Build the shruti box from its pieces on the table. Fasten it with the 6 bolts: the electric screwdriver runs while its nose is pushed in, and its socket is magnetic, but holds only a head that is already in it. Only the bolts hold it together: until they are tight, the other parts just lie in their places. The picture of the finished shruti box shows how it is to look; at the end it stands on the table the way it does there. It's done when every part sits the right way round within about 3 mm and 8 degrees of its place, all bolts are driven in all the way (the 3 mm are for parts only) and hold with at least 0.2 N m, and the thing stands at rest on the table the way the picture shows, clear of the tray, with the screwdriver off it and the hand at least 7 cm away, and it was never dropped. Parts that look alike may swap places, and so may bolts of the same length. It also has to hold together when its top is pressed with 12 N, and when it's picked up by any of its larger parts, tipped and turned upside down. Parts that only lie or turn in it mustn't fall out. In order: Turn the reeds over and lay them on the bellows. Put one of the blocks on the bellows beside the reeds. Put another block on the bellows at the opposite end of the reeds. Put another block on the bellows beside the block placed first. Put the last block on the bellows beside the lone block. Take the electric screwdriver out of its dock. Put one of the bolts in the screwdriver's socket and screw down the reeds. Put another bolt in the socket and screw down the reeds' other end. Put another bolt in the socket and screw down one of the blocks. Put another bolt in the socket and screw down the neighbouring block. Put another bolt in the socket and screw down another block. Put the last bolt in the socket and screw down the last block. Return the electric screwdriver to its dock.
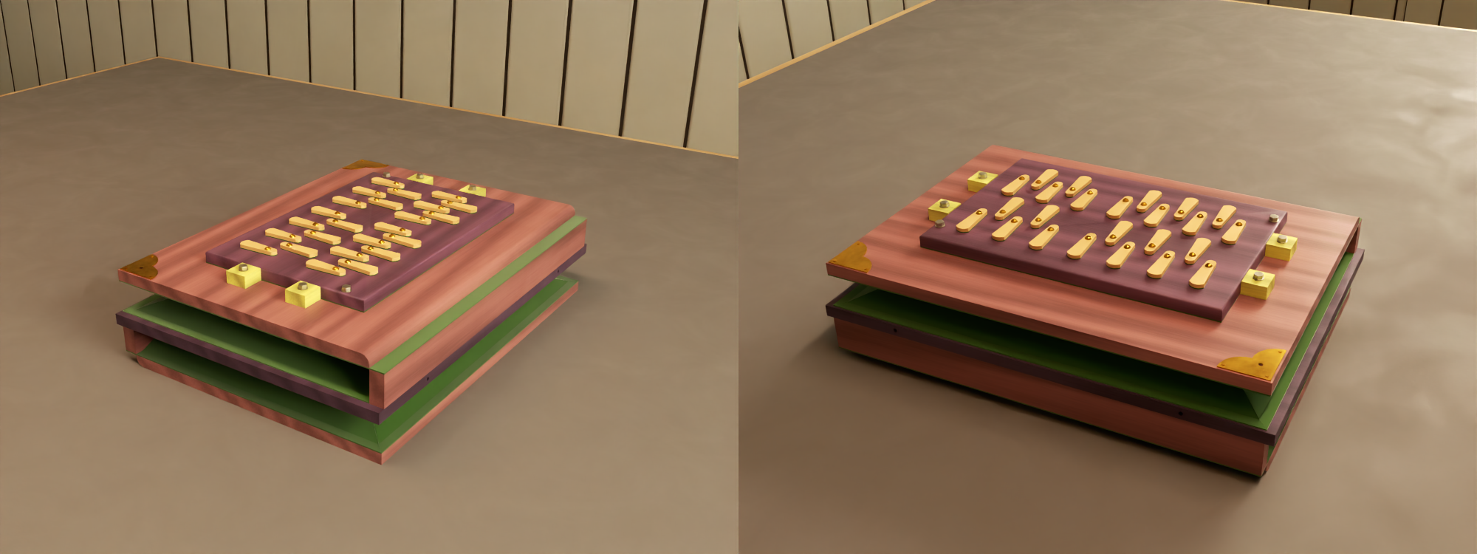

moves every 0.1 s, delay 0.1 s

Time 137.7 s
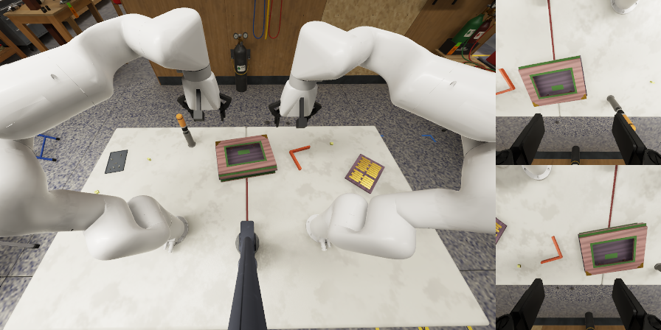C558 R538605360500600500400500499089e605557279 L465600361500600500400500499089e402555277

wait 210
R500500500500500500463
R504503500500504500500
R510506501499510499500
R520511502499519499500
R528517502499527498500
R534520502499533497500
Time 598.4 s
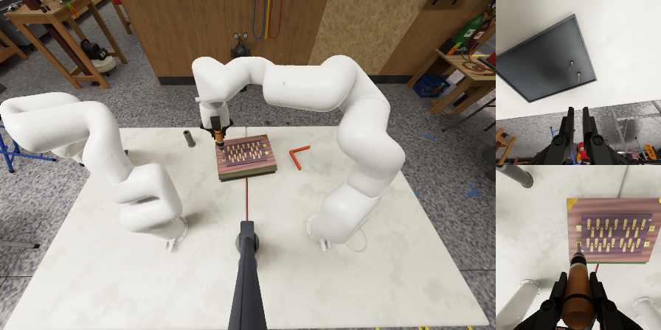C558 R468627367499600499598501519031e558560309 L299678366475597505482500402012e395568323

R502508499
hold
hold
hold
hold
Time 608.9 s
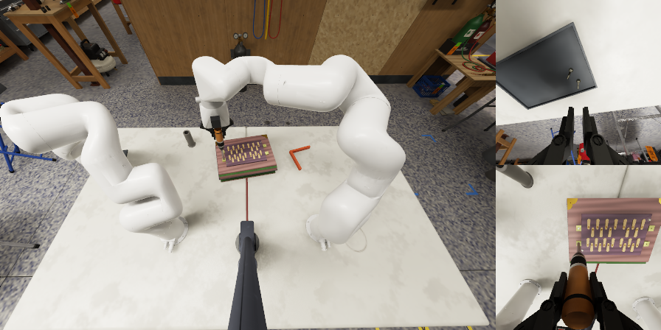C558 R469627367499600499598501519031e559560309 L301681365475597504481500402012e395568323

R505479501 L511516499500501500500
R511468503 L505511497
R519467506 L502507501e495501497
R527465509 L501506499
R534463511 L499505499
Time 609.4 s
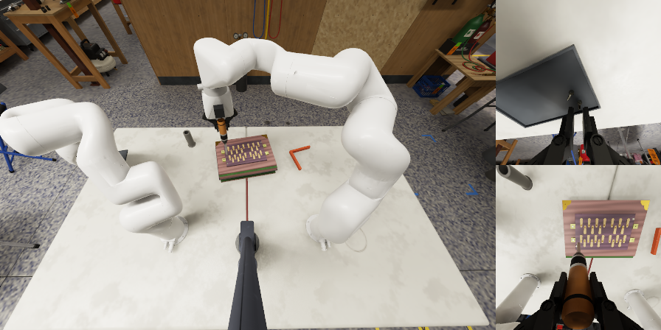C558 R475615369500600499598500519031e560559308 L305688365475597504480499402012e392568322

R536465510 L501505502
R538470511
R536474511
R527482508
R518488506 L500500500
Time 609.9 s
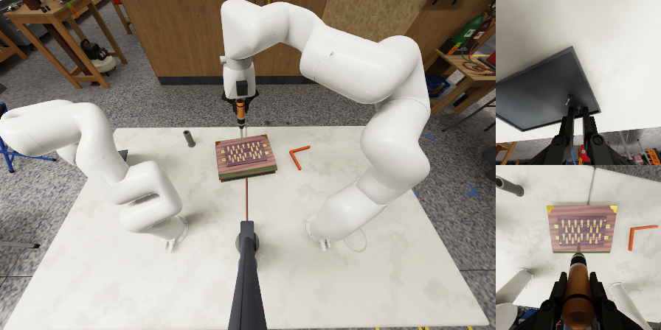C558 R494599374500600499598500519031e567556302 L305689365475597505480500402012e391569322

R509493503
R504497501
hold
hold
hold
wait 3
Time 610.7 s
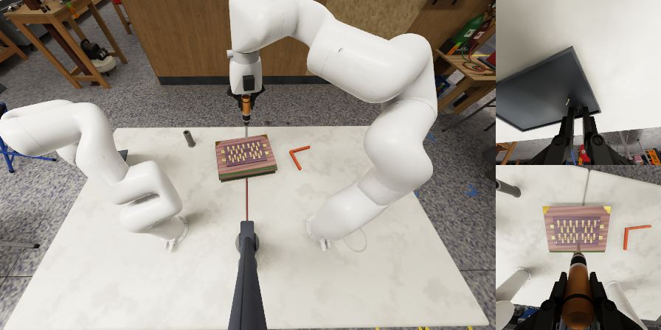C558 R497597375500600499598500519031e569556301 L305689365475597505480500402012e391569322

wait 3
L500501500
hold
hold
L500501500500500500494
L500501500500500500494
L500501500500500500494
hold
L500501499500500500494
L500498499
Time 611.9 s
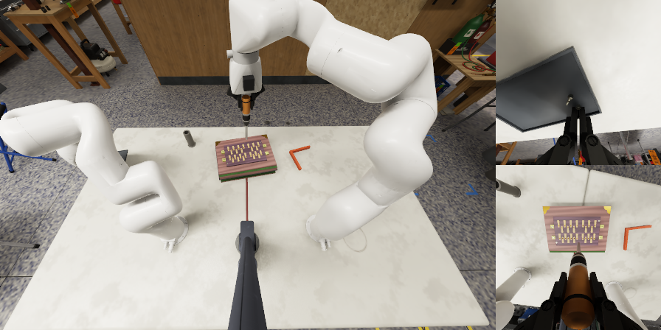C558 R497596375500600499598500519031e569556302 L305690365475597505480500402003e391569322

hold
L499501501
hold
hold
hold
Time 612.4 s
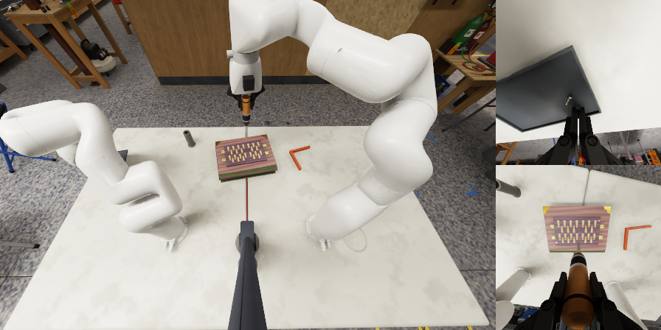C558 R497596375500600499598500519031e569556302 L305690365475597505480500402002e391569322

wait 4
L500499500
L500493500
L500485500
L502472501500500499500
L510465501499500497500
L523465502499500495500
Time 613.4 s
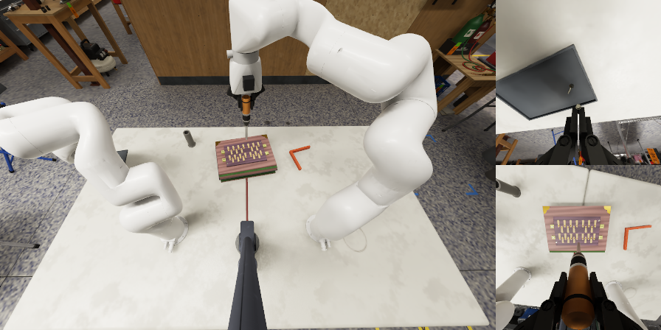C558 R497597375500600499598500519031e569556302 L306681365476597505480500402002e393566319

L538473503497501492500
L546481504497501489500
L549485505497500488500
L550487504496500488500
L551488505496501488500
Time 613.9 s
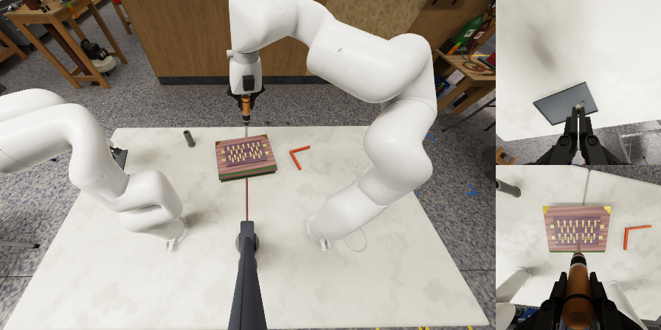C558 R497596375500600499598500519031e569556302 L328669367492600501479500402002e402558306

L552488505497500488500
L551487504497500488500
L551488504497501488500
L550488504497500488500
L550489504497500488500
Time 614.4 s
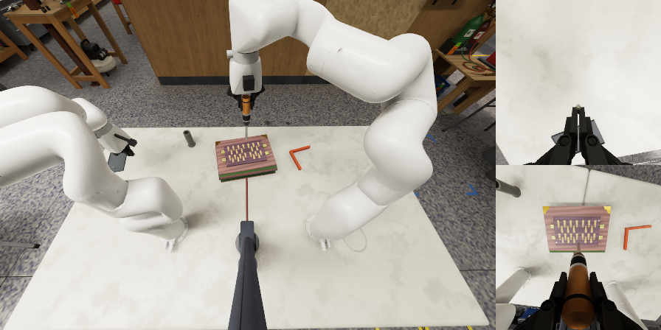C558 R497596375500600499598500519031e569556302 L355662369513599496478499402002e407555297

L550489504497501488500
L553490504497501487500
L551492504497500487500
L551492504497500487500
L552492504497500488500
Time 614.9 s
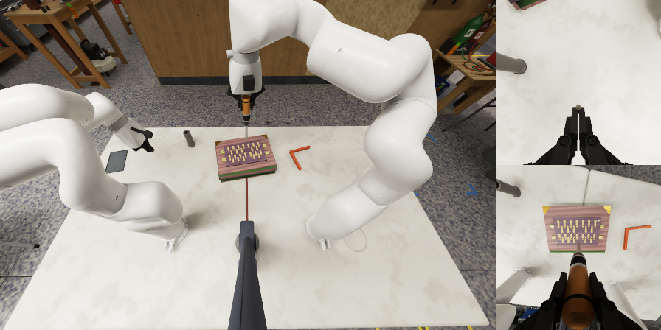C558 R497597375500600499598500519031e569556302 L382657371534594491478498403002e410554292

L553494504497501488500
L553496504497501487500
L553497505497500487500
L551497505497500488500
L551498504498500488500
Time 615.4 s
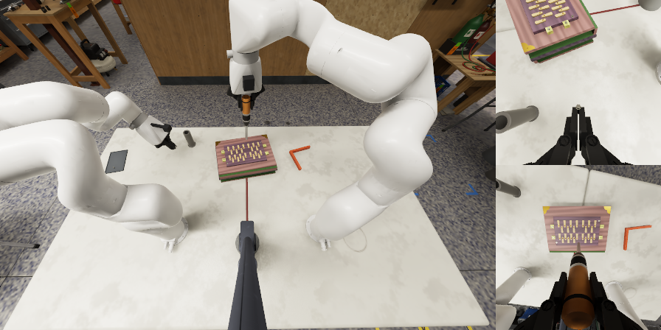C558 R497596375500600499598500519031e569556302 L410654373553583485477498403002e412554293

L552499504498500488500
L552500504497500487500
L552501504497500487500
L550501504498500488500
L552502503498500488500
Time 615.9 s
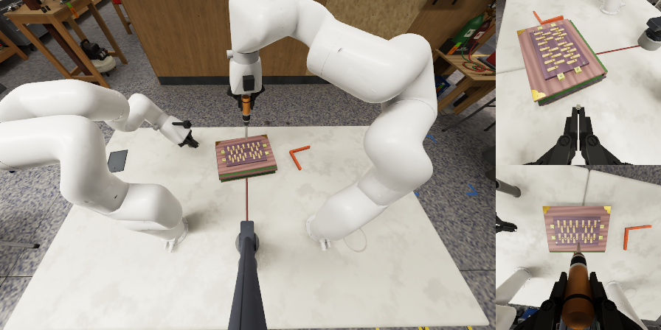C558 R497596375500600499598500519031e569556301 L438653375570569481476498403002e413554297

L550502503498499488500
R499499500 L550502504497499488500
R493499502 L550502504498500488500
R485499504 L550502504498500488500
R479499505500500500500 L548501504498499489500
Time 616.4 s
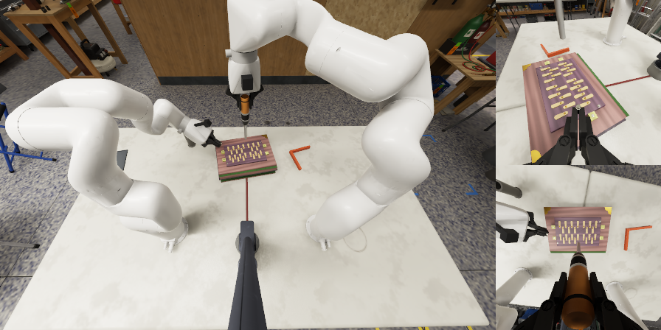C558 R495596376500600499598500519031e568556302 L466654377583551478475499403002e417556306

R479498505 L542501504498499490500
R485500504 L532501503499499492500
R492502503 L520501502499499495500
R496502501 L510500502
R498502500
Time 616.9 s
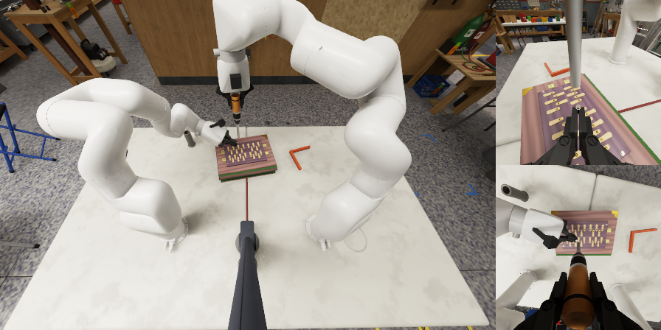C558 R488597378500600499598500519031e563559309 L483654379590538477475499403002e420559314

hold
hold
hold
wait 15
R500500500
R499505499
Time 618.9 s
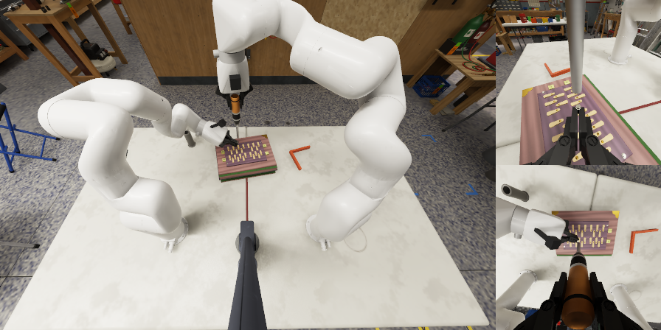C558 R487598378500600499598500519031e563559309 L484655378590538477475500403002e420559314

R499510499
R499513499
R499512500
R500508500
R500504500
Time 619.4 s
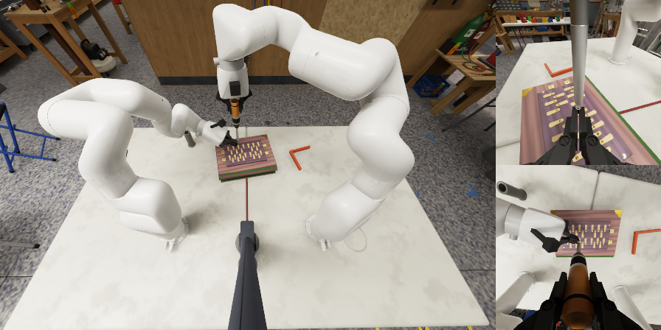C558 R487603378500600499598500519031e563559308 L484655378590538477475500403002e420559314

R500502500
R500502500
hold
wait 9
R500500500500501500500
R500500500500506500500
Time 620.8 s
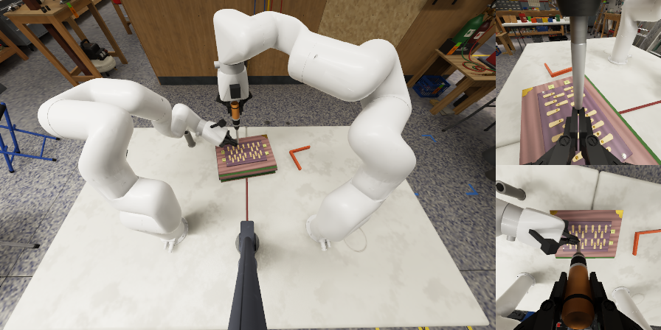C558 R487605378500600499598500519031e564558307 L484655378590538477475500403002e420559314

R500500500500513500500
R501501500500525500500
R501500499500535500500
R501500500500540500500
R500500500500542500500
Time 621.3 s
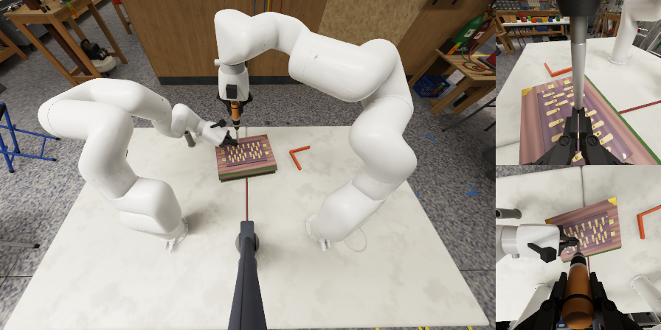C558 R487605378499600499599500483031e564558307 L484655378589538477475499403002e420559314

R500500500500543500500
R500499499500543500500
R500500499500543500500
R500500500500537501500
R500500500500521500500
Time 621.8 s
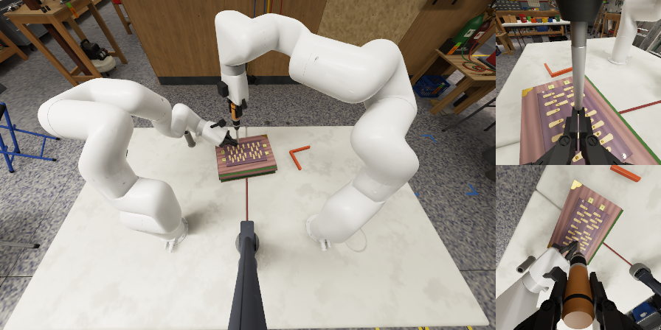C558 R487605378499600500555500416031e564558305 L484655378590538477475500403002e420559314

hold
hold
hold
R500499500
hold
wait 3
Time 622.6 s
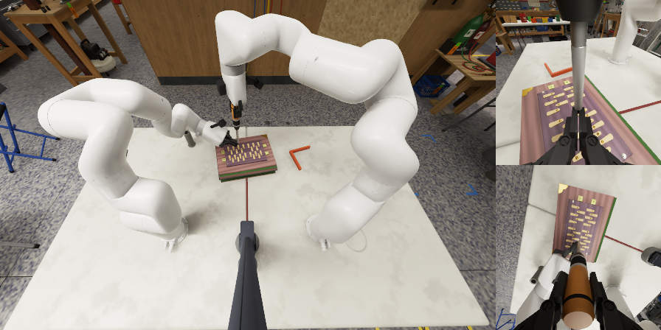C558 R487605378499600500539500408031e564558305 L484655378590538477475500403002e420559314

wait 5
L500500500500500500514
L500500500500500500504
hold
L496498501
L490494503
R502497501500498500500 L481489506
R504495501500496500500 L474485506499500500500
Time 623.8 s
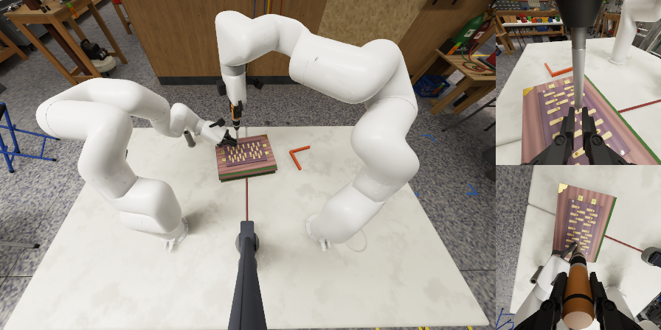C558 R487605378499600500539500408031e564558305 L482654379590538477476500403010e420559313

R509495504500490500500 L467487506493496503500
R516499507500481500500 L464492503484493508505
R523503509500475500500 L465498500477490511500
R528504510500470500500 L464500500473486513500
R529504511500467500500 L465502499471484514496
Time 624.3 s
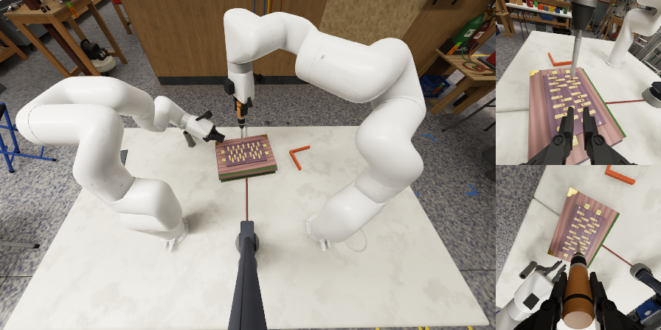C558 R494605380499600499562500421031e567557304 L465648381588542478486478403016e416558310

R530507512500467500500 L467503498472484514500
R530509512500467500500 L466503499472483514500
R529510511500466500500 L466503499472482514507
R528513511499467500500 L468504498473482514500
R529514511500468500500 L465504498474480515500
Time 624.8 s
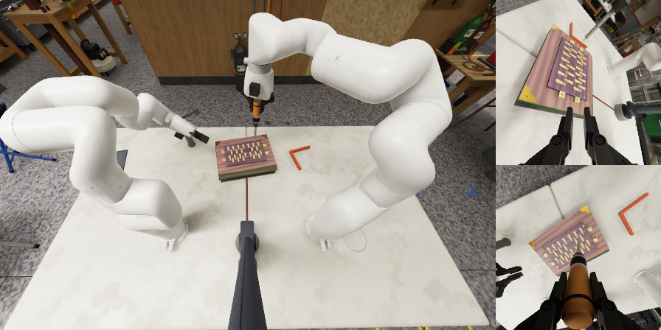C558 R510610387499600499596501472031e572555300 L446650380582553479526433430015e414557307

R525511510500473500500 L465504497474480514500
R518508506500479500500 L465503497474479514500
R511506503500487500500 L467503498476479513500
R506505502500494500500 L466503499477478513500
R501504500 L466504498477477514500
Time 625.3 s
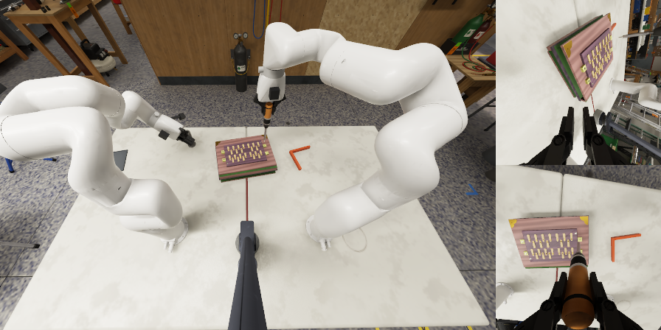C558 R521616391500600499599501517031e574554299 L427652379575564482562423485012e412556305

R500503500 L466504498477476514500
R499501500 L467504498478476513500
L466505498477474513500
L467505498479474512500
L467505498480474512500
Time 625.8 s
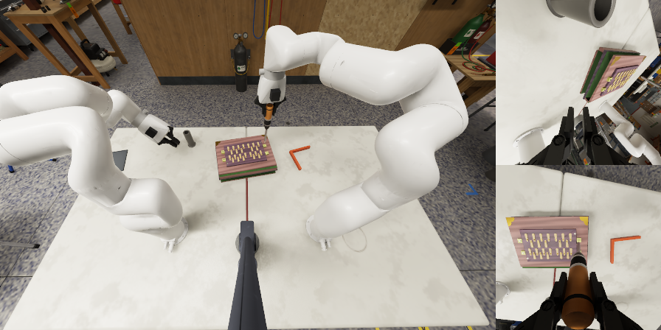C558 R522617391500600498598501518031e574555299 L409654378565574484571447547012e410556304

L466506498480473512500
L467506499481473512500
L466506498482472512500
L466506498483471512500
L465506498484471512500e500502506
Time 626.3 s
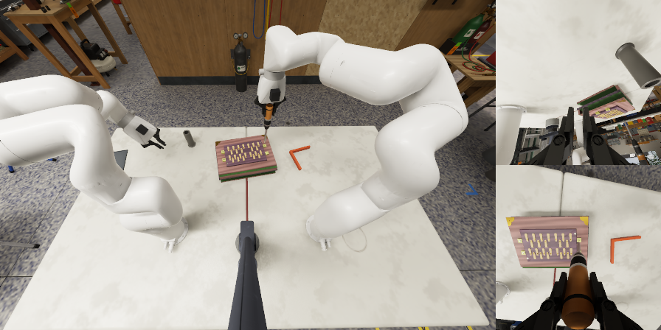C558 R521617391500600498598500518031e574555299 L390657377556582487542486590012e408557306

L466506498484471511500
L467507498484471511500
L467508498485470511500
L467507498487469511500
L466509497488468511500
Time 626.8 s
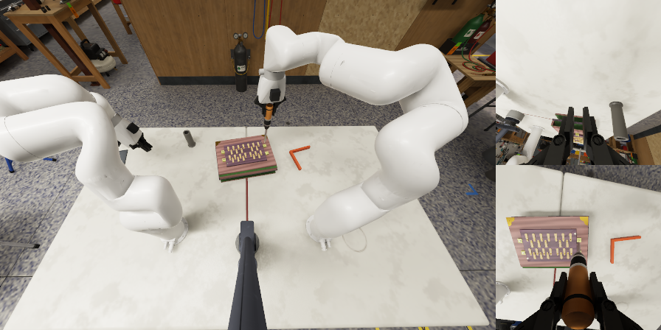C558 R521617391500600498598501518031e574555299 L372661376545589489486519597012e407559310

L465508498488468511500
L468508498489469510500
L467508498490468510500
L466509498490467510500
L466509499491467509500
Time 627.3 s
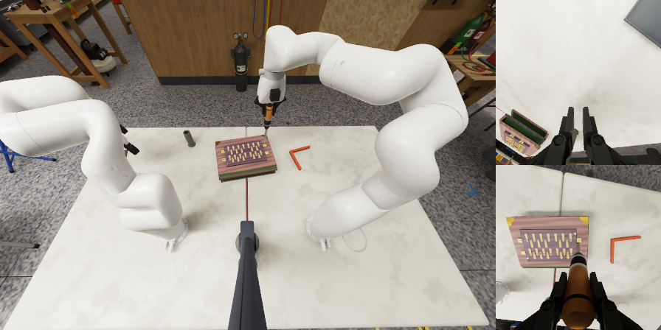C558 R521617391500600498598501518031e574555299 L353665374533594492430530565012e406561316

L465510498492466509500
L465511498493466510500
L467509499494466509500
L466509498495466509500
L466510497496466509500
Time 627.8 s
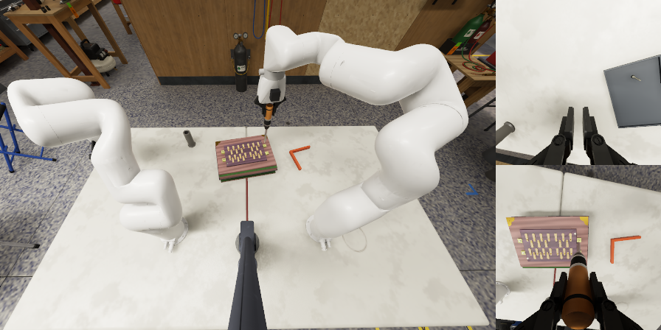C558 R521617391500600498598500518031e574555299 L335671374521598495402521505012e404566325

L466511498497465509500
L465510498498465508500e497517519
L466509498499466508500
L467510499499466508500
L470508498500470507500
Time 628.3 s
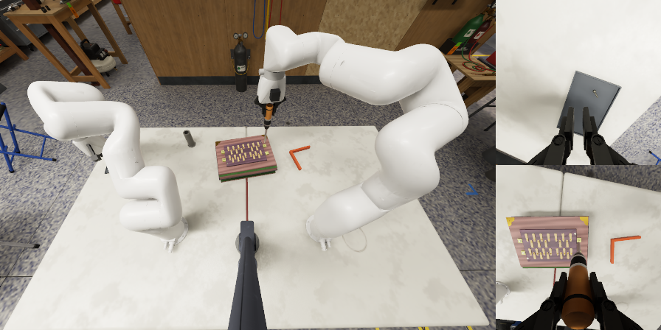C558 R521617391500600498598501518031e574555299 L316676372508600498418506443012e402575334

L475507498500474505500
L484505499501483503500
L492505499501492502500
L497504500
L500504500500499500500
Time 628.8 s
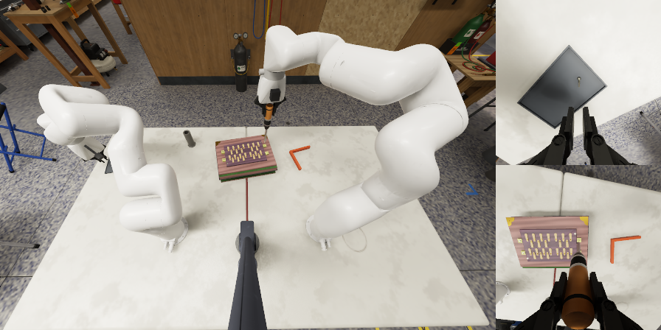C558 R521617391500600498598501518031e574555299 L304679372500600500447500415012e399581339

L501503500
hold
hold
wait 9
R500500500
R501502500
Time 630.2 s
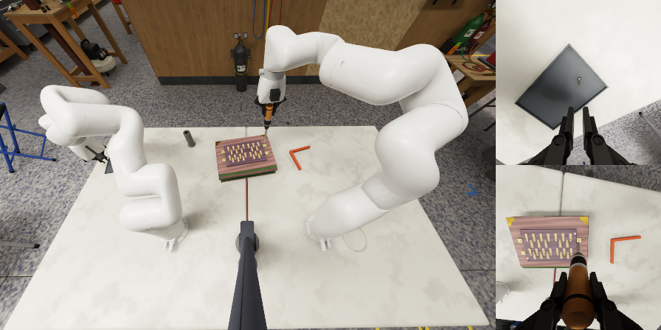C558 R521617391500600498598500518031e574555299 L305681372500600500447500415012e399581339

R501504500
R502504500
R501504500
R501505500
R500504500500499500500
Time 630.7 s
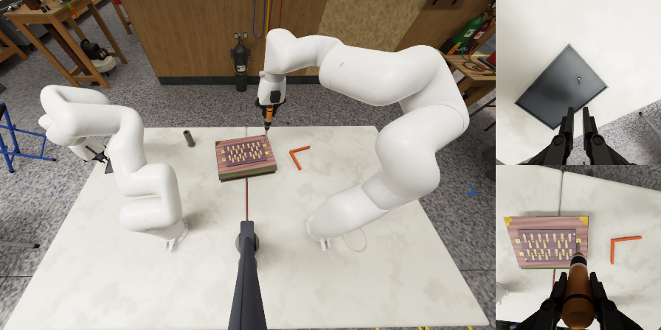C558 R522619391500600498598501518031e574554299 L305681372500600500447500415012e399581339

R500504500
R500504500
R500505499
R500504500
R500502500
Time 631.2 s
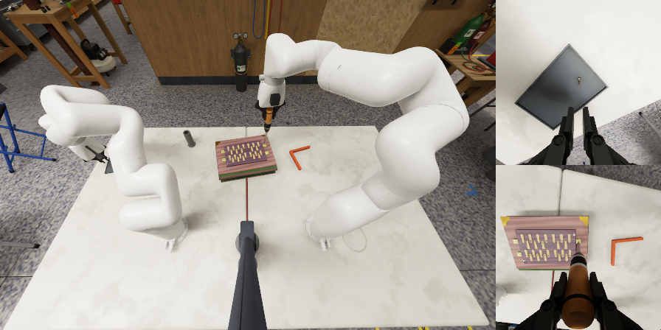C558 R522622391500600498598500519031e574554299 L305681372500600500447500415012e399581339

R500501500
R500501500
R500502500
R500499500
hold
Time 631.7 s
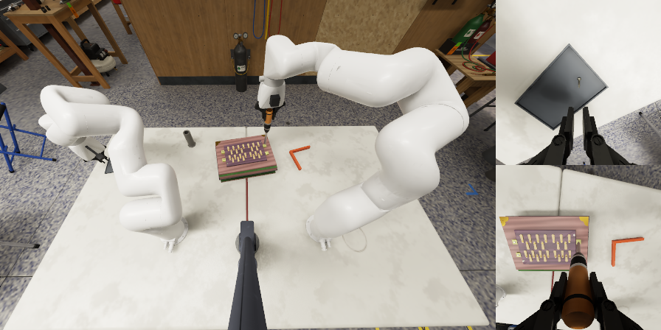C558 R522623391500600498598500519031e574554299 L305681372500600500447500415012e399581339

hold
hold
hold
hold
hold
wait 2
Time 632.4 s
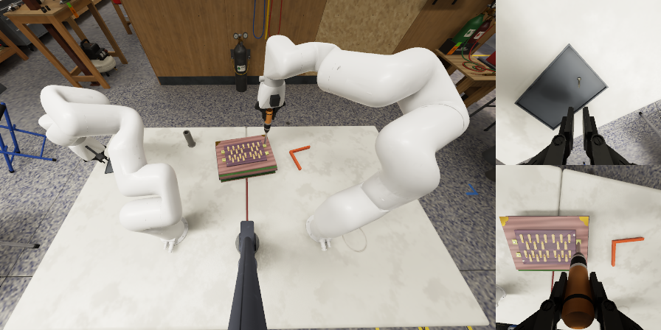C558 R522623391500600498598501519031e574554299 L305681372500600500447500415012e399581339

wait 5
R499499500
R498500501
R498500500
R500500498
R501499498
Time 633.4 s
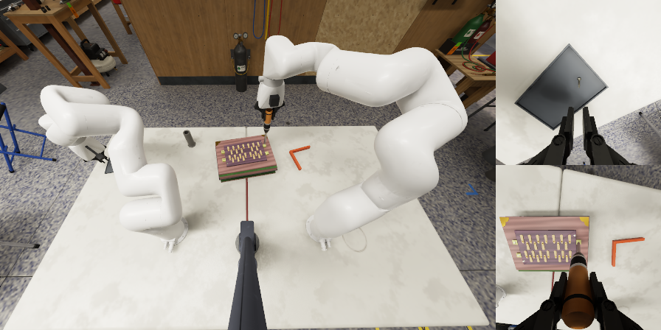C558 R522624391500600498598500519031e574555299 L305681372500600500447500415012e399581339

R502499499
R503499500
R502499502
R500499502
R499499501
